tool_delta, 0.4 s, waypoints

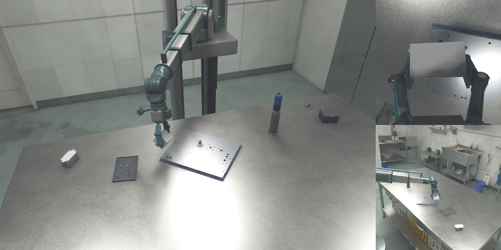R -131 728 963, 8 96 -26, 34 22 91, 65. Base. Camera 831, -2 57 82, 100 4 0

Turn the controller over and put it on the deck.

R350496530488440519491
